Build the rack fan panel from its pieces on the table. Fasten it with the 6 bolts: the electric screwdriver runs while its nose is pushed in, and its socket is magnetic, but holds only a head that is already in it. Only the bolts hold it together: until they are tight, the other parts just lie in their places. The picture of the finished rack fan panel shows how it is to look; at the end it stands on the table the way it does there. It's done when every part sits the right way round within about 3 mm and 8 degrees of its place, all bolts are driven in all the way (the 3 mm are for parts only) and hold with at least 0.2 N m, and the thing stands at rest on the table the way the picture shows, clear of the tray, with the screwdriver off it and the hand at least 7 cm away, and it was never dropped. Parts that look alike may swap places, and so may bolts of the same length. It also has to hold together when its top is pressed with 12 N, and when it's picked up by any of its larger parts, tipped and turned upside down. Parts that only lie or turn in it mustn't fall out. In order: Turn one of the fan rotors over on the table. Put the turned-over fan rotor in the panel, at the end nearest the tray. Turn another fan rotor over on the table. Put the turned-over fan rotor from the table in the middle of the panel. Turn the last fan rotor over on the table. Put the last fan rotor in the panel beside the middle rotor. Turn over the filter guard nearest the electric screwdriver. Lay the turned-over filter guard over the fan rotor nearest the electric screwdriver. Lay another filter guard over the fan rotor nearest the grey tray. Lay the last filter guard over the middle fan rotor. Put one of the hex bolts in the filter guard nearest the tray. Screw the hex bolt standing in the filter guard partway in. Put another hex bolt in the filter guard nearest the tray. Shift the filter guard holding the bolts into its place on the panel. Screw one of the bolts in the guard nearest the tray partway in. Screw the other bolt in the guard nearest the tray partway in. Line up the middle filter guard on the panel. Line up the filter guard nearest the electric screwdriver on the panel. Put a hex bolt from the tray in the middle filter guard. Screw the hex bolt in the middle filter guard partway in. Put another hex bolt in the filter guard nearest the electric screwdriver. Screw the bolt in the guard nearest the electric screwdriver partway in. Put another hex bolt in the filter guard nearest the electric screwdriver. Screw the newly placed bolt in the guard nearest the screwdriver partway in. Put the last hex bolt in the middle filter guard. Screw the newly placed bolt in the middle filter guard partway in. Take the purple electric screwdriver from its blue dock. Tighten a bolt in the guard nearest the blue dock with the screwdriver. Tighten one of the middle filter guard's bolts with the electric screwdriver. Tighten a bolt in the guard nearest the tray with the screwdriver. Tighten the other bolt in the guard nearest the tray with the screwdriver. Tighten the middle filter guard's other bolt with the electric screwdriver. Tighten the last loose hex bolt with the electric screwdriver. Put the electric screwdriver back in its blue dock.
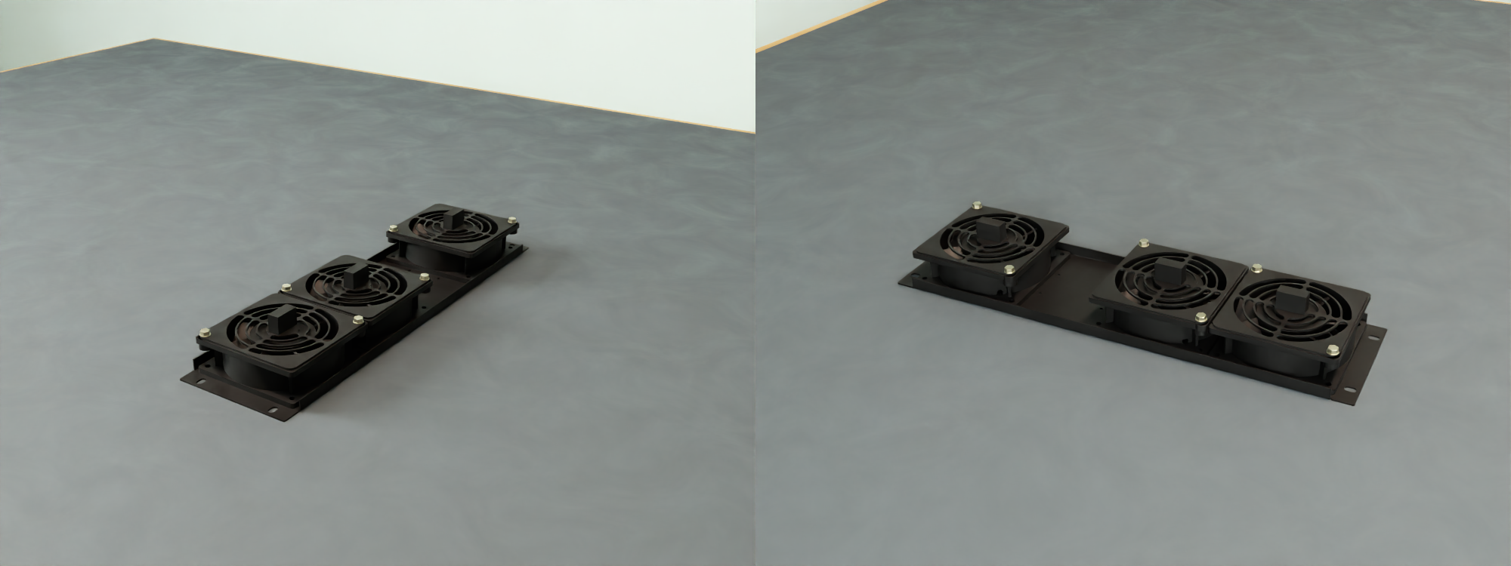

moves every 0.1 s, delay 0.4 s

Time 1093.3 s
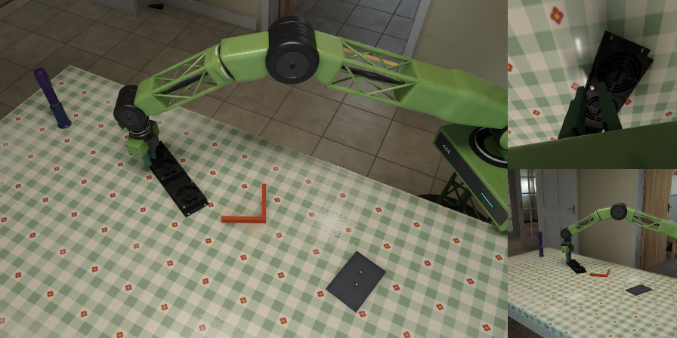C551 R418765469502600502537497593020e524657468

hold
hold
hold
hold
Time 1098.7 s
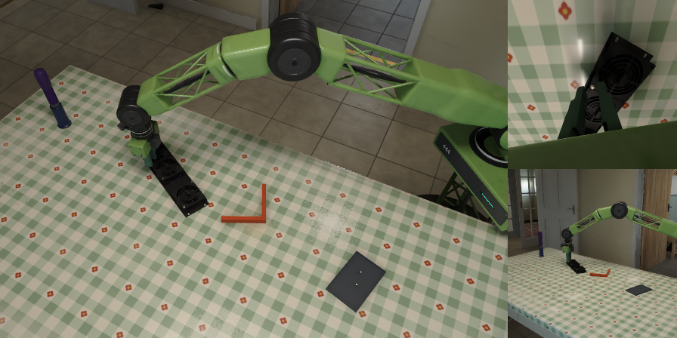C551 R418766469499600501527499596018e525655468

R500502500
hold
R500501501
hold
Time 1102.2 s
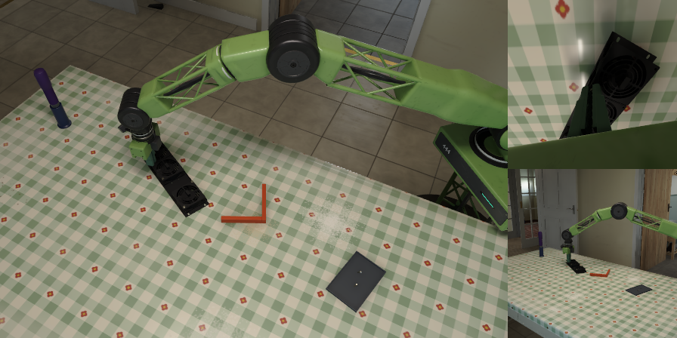C551 R418768469499600501527499596004e524656468

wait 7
R500501500
R500502500500504500500
R500503500500513500500
R500503500500524500500
R500503500500534500500
R500503500500540500500
R500503500500542500500
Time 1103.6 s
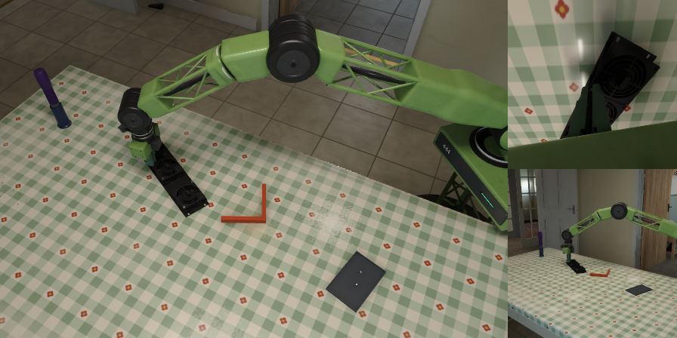C551 R418768469499600501527499596004e524656468

R501503500499542500500
R501503500499542500500
R500503500500542500500
R500503500500543500500
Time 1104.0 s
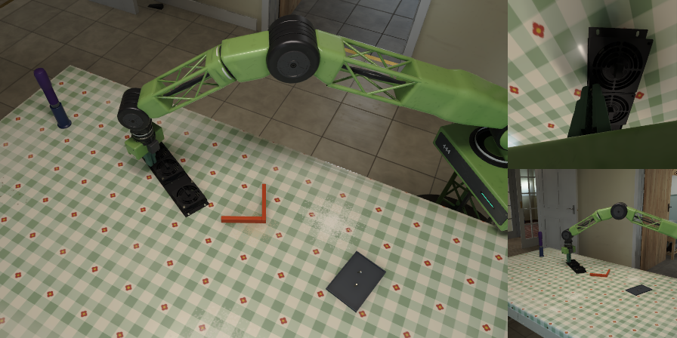C551 R418768469499600502568499573004e524657468

R500503500500543500500
R500503501500542500500
R500503501500542500500
R500503500500539500500
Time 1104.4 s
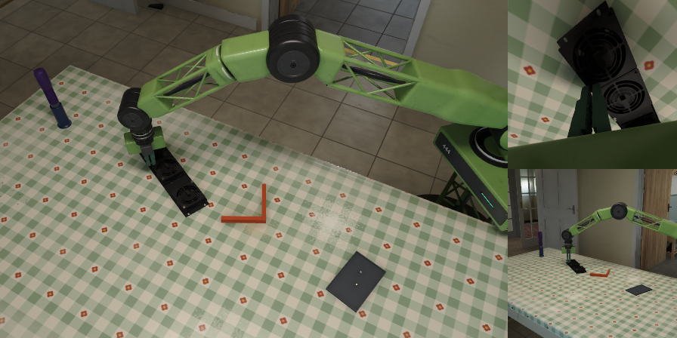C551 R418768470500600501598500520004e524657468

R501503500500532500500
R501503500500521500500
R501503500499510500500
hold
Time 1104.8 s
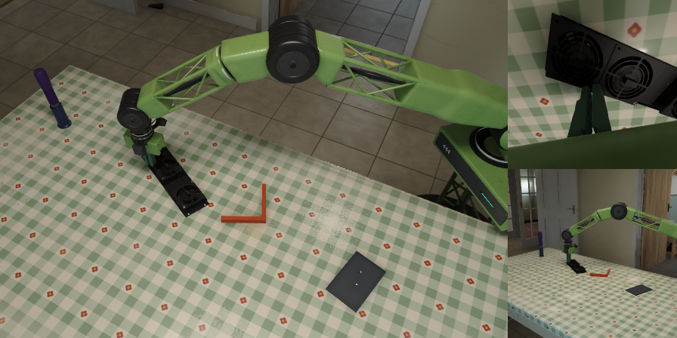C551 R418768470500600501594500466004e524657468

R501503500500501499500
hold
hold
hold
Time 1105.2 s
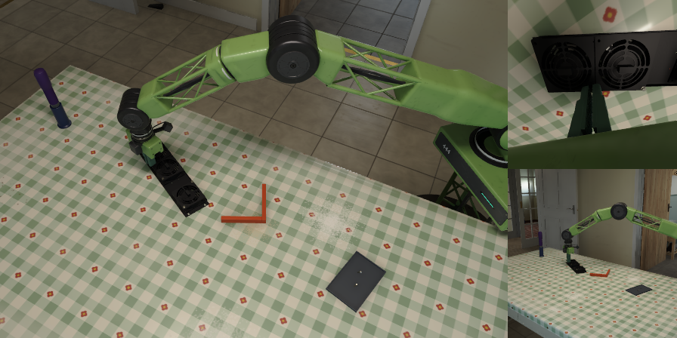C551 R419768471500600501573500431004e524657468

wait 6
R501503500500504500500
R501502500500514500500
R501502500500525500500
R500502501500535499500
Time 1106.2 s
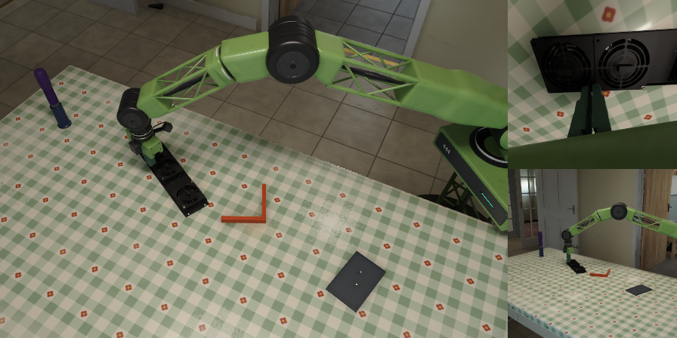C551 R419768471501600501572500431004e524657468

R500502501499540500500
R500502500499542500500
R500502500500542500500
R500502500500542500500
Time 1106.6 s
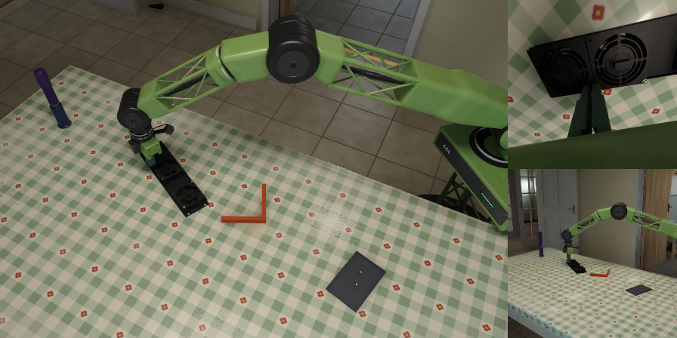C551 R419768471501600501562500421004e524657468

R500502500500542500500
R500502500500543500500
R500502500500543500500
R500502500500542501500
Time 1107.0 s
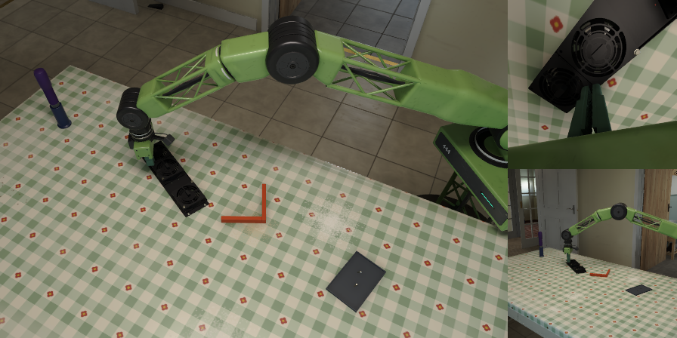C551 R419768470501600500500500400004e524657468

R500502500500542501500
R500502500500542500500
R500502499499542500500
R500502499499542501500
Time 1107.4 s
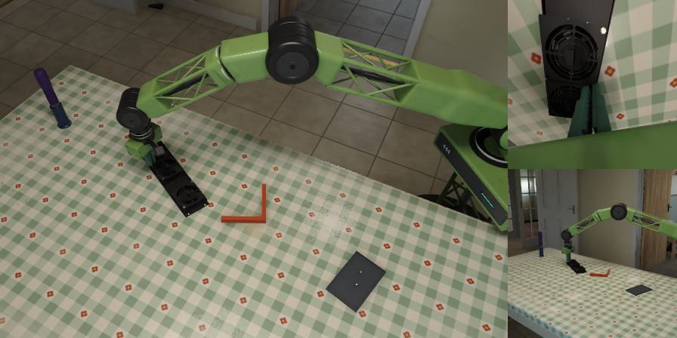C551 R420768470501600500448500415004e524658468

R500502500500542501500
R500502499500542500500
R500502499500542500500
R500502499500542500500
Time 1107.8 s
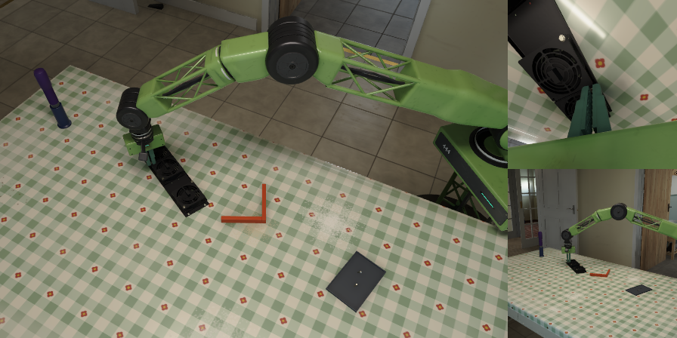C551 R420768469500600499405500469004e524657468

R500502498500542501500
R499503498500543501500
R500503499499543501500
R500503499499542500500
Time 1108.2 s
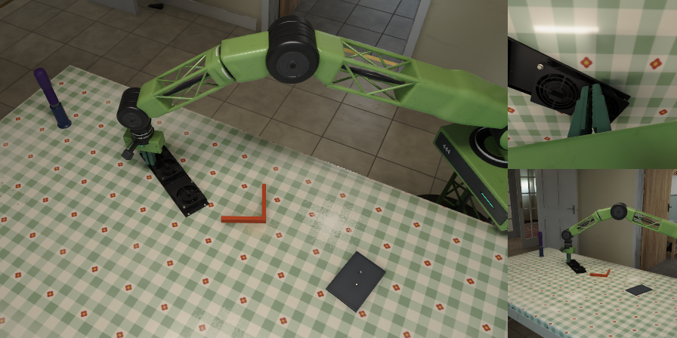C551 R419768469500600500403500522004e524657468

R500503499499536500500
R500502499500529500500
R499502500500518501500
R499502500500507500500
